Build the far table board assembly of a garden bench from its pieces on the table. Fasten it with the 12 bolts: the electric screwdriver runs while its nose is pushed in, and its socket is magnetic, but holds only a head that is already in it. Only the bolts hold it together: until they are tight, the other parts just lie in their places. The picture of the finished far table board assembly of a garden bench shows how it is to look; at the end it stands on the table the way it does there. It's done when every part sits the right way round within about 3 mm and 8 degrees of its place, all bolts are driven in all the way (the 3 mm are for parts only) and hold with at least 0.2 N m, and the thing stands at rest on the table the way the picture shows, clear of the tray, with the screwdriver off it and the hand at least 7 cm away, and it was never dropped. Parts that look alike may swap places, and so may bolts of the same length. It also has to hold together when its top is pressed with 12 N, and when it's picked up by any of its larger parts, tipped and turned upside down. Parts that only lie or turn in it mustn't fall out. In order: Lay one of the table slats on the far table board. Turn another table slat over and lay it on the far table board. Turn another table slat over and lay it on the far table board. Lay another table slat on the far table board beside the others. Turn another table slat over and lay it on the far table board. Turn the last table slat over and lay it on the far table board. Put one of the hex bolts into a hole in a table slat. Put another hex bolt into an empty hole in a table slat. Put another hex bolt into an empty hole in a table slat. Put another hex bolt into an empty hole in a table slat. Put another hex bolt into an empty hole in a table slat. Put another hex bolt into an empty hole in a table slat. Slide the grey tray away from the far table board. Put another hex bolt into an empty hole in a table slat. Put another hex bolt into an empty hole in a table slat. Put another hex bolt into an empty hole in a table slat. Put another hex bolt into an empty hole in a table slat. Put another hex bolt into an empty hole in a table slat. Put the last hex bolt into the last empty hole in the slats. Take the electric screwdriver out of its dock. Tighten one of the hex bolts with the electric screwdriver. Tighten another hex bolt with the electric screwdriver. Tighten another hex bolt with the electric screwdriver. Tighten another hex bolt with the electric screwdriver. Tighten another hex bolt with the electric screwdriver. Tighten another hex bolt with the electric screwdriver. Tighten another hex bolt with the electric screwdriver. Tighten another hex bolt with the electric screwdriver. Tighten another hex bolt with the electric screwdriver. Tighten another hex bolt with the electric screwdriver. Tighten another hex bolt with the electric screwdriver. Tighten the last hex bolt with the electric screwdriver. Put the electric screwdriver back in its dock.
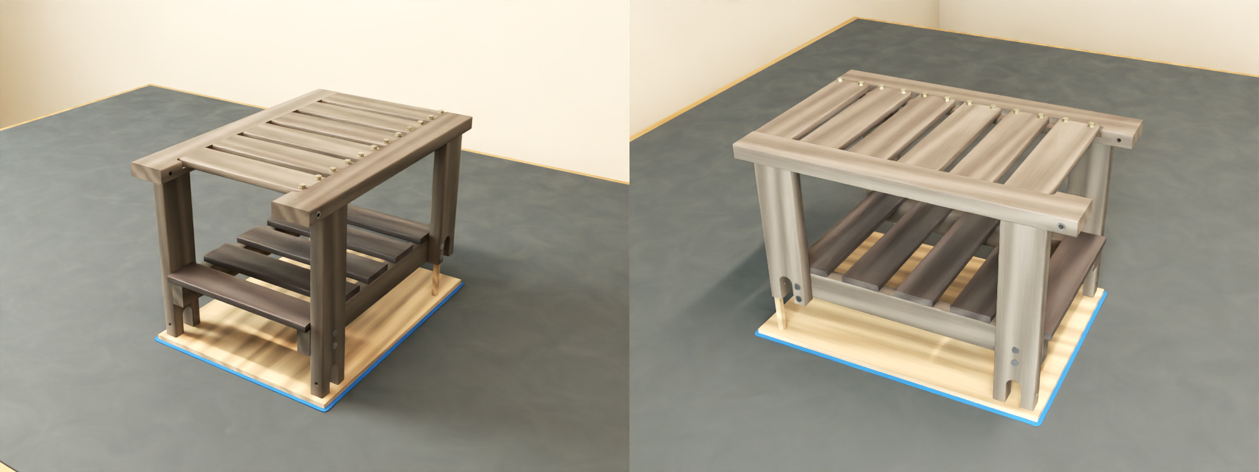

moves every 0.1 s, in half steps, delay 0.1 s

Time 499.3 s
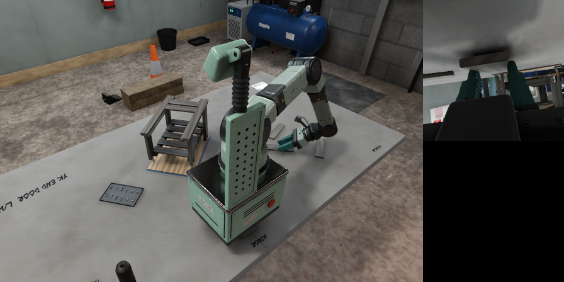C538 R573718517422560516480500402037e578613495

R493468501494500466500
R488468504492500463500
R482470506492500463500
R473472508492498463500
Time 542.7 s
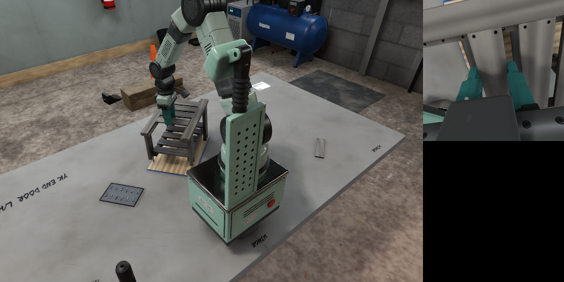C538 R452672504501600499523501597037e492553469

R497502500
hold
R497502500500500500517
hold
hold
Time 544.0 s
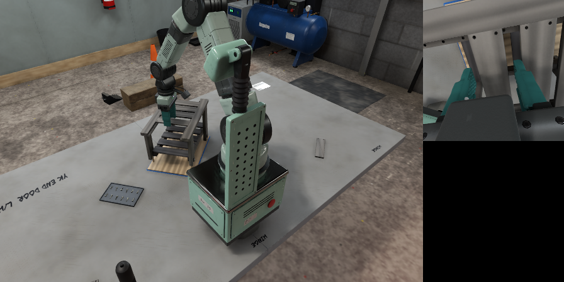C538 R452672504500600499523501597054e492553469

R504494499519500495500
R506494501519500495500
R505496504513500497500
R503496510507500499500
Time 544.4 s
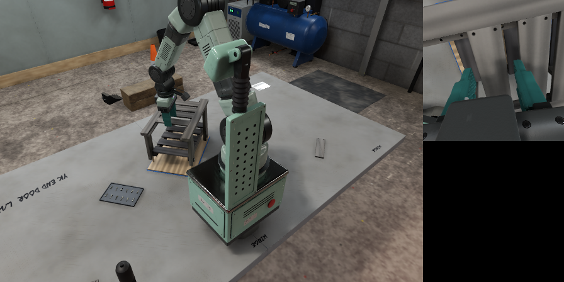C538 R453672504503599511523489597054e490550463

R503498513
R503500513502500499500
R503502510
R503500510
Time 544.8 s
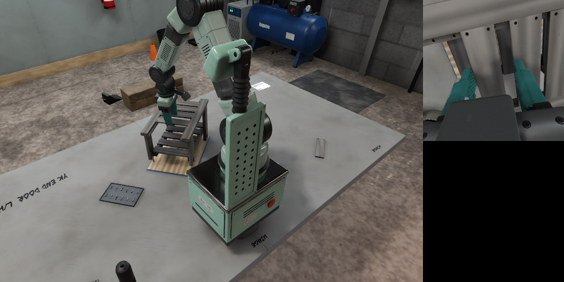C538 R454671506503599514523485596054e489550462

R502500509
R501500507
hold
R501498502
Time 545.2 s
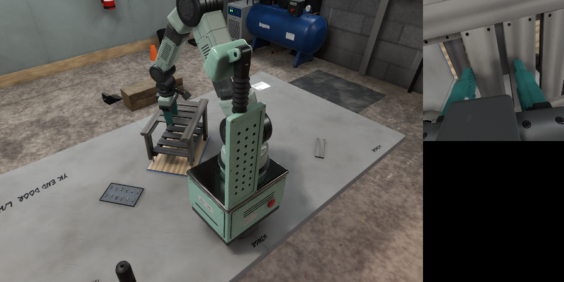C538 R454671508503599515522485596054e489550463

R500496500
R499494498
R499492498
R500490497
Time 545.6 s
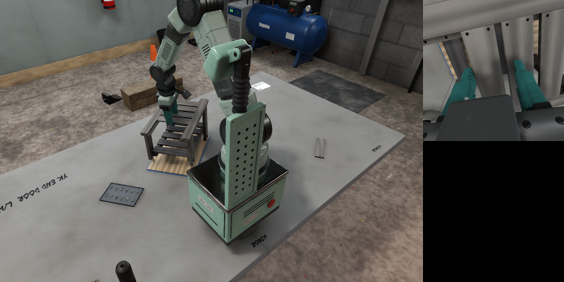C538 R454671508503599515523485596054e490550463

R500490497
R500494497
hold
hold
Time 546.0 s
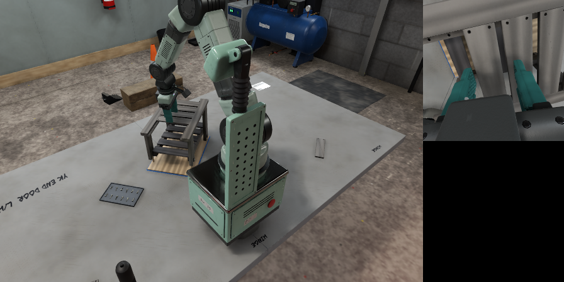C538 R454669507503599515523485596054e490549462

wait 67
R497496500
R494482499
R485470494500498500500
R468468482500496500500
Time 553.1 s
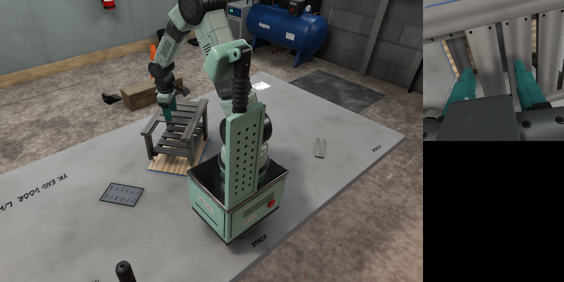C538 R453666507503599515522485596054e491549461

R447472465500492503500
R430482445499484506500
R420492433499476508500
R423504430499468508500
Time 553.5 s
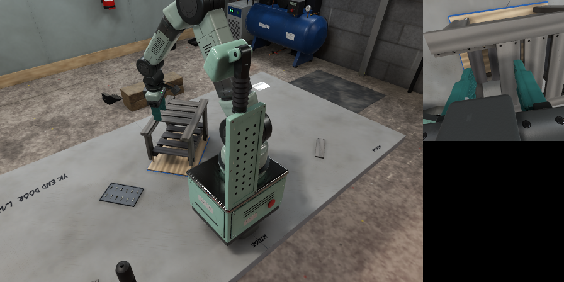C538 R441662498499599515514486598054e490547457

R431510430499464511500
R439512431497462512500
R444512434497462512500
R447514432496462511500
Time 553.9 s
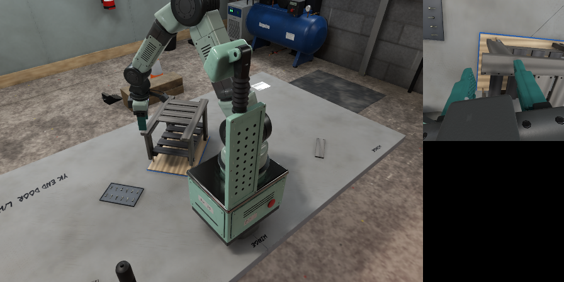C538 R427663484488599512490487599054e487548454

R451516430493462511506
R452518428493462511500
R453516430493462511500
R455516429493462511500
